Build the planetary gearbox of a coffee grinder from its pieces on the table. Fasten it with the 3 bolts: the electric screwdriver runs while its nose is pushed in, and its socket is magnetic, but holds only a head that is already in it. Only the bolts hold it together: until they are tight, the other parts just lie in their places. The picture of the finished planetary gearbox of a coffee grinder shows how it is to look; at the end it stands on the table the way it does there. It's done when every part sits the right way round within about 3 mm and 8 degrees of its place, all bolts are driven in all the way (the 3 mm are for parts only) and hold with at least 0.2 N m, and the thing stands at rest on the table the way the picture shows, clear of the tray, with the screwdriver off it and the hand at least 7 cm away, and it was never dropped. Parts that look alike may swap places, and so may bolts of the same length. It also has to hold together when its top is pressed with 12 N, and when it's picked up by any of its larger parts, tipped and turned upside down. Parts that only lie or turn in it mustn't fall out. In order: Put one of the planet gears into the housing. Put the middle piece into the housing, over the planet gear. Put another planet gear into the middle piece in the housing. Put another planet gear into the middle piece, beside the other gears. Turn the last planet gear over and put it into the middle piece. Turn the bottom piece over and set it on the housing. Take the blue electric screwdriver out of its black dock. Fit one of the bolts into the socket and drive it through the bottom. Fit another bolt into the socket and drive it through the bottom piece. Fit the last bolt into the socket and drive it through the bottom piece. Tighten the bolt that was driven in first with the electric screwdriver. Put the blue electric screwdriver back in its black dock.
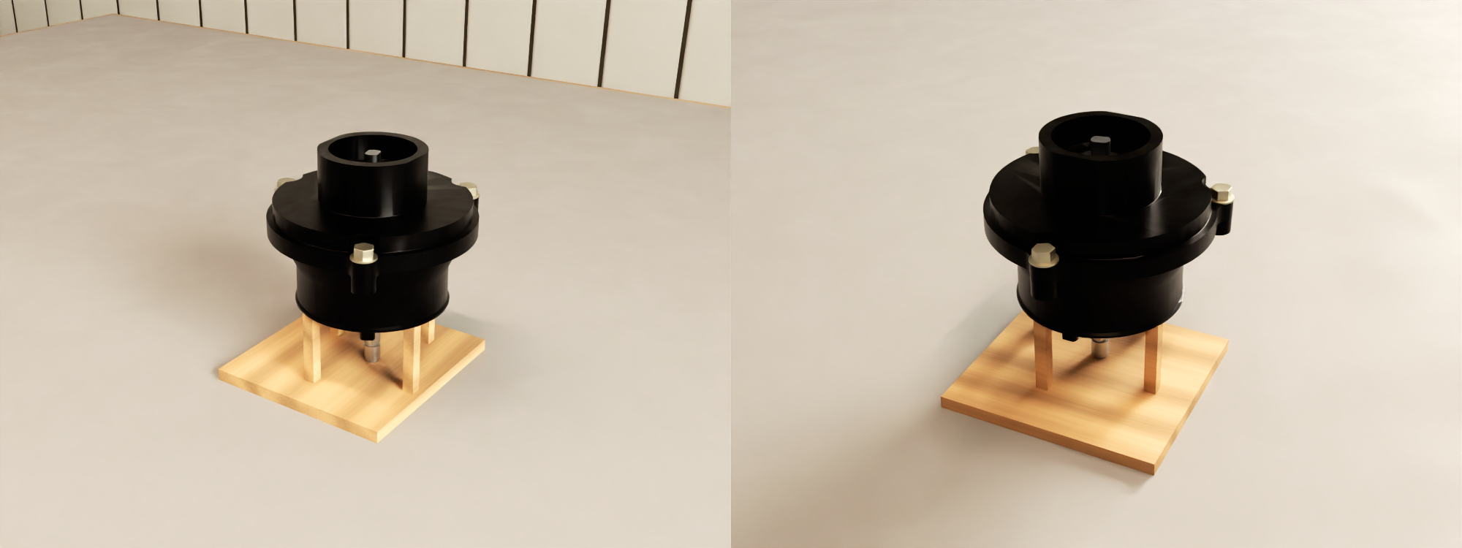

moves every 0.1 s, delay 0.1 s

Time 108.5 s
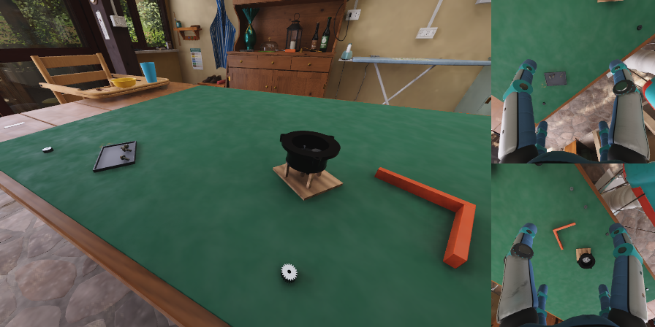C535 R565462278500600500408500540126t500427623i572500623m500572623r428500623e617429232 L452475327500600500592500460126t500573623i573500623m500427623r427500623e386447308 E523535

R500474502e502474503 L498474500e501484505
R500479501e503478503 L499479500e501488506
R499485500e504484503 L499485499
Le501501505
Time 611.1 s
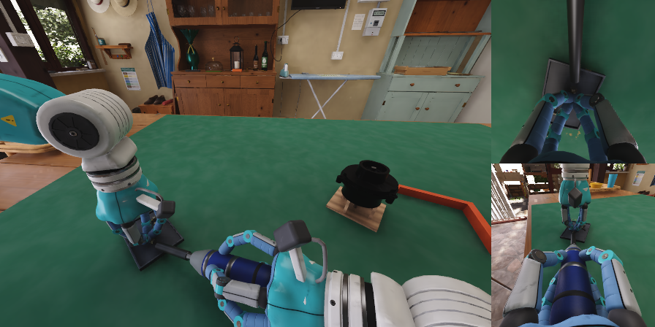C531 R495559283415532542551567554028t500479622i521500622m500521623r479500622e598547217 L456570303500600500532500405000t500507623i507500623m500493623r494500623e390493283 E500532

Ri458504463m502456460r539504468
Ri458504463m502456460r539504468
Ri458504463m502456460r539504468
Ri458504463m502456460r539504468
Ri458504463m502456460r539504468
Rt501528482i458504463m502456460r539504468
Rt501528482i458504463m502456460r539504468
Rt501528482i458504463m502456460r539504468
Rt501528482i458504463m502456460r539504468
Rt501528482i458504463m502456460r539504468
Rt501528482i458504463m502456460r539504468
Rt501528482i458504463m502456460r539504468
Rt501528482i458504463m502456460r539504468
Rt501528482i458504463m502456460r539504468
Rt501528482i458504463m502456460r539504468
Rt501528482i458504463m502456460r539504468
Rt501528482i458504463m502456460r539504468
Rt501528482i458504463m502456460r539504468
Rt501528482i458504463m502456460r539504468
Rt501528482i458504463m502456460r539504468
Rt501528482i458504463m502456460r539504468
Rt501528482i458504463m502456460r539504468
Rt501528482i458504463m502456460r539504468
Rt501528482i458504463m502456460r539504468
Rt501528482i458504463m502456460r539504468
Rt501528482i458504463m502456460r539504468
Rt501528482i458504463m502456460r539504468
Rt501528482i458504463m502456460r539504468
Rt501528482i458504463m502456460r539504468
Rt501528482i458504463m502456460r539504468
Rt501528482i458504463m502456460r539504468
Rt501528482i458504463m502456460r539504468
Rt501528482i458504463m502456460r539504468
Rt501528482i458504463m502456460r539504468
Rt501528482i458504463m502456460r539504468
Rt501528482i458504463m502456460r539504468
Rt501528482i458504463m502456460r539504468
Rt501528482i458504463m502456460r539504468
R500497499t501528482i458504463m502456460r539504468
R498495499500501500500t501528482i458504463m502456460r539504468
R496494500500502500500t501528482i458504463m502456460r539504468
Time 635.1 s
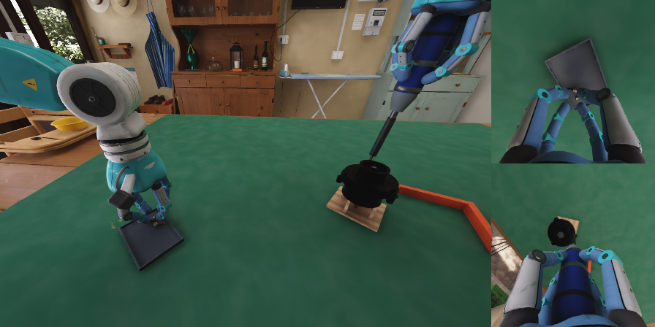C531 R571506331496600502597503526028t500479622i521500622m500521623r479500622e622474282 L457563311500600500458500409020t500517623i516500623m500483623r483500623e393486287 E500532

R502504500i458505464m502456460r539505468
R500503499i458505464m502456459r539505468
Ri458505464m502456460r539505468e500498500
R500497499500500500500i458505464m502456460r539505468
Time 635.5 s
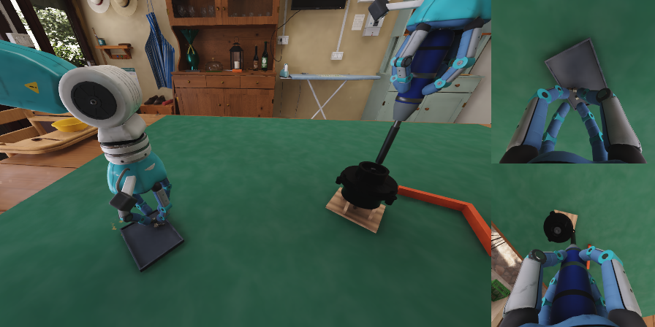C531 R572510332500600500597500526028t500479622i521500622m500521623r479500622e622474282 L457563311500600500458500409020t500517623i516500623m500483623r483500623e393486287 E500532

Ri458505464m502456460r539505468
Ri458505464m502456460r539505468
R499497499i458505464m502456460r539505468
Ri458505464m502456460r539505468
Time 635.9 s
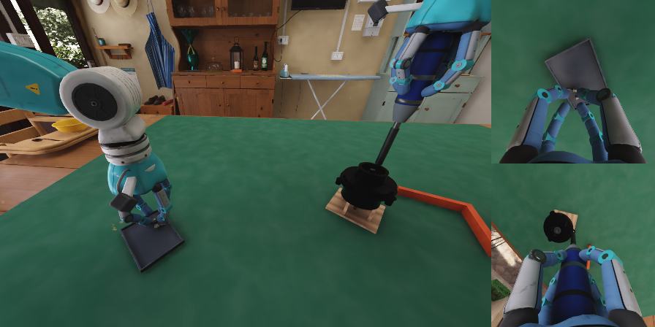C531 R573511332500600500597500526028t500479622i521500622m500521623r479500622e622473281 L457564311500600500458500409020t500517623i516500623m500483623r483500623e393486287 E500532

Ri458505464m502456460r539505468
Ri458505464m502456460r539505468
Ri458505464m502456460r539505468
Ri458505464m502456460r539505468
Ri458505464m502456460r539505468
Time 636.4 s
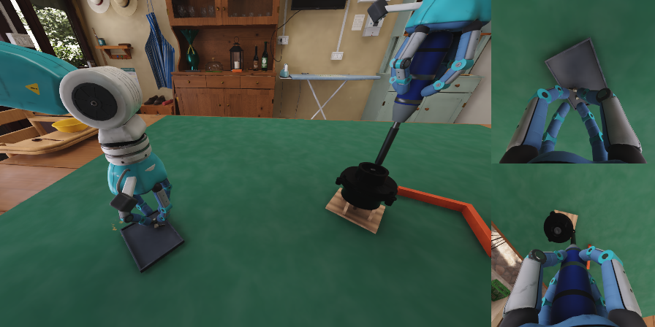C531 R572510332500600500597500526028t500479622i521500622m500521623r479500622e622473282 L457564311500600500458500409020t500517623i516500623m500483623r483500623e393486287 E500532

Ri458505464m502456460r539505468
Ri458505464m502456460r539505468
Ri458505464m502456460r539505468
Ri458505464m502456460r539505468
Ri458505464m502456460r539505468
Ri458505464m502456460r539505468
Ri458505464m502456460r539505468
Ri458505464m502456460r539505468
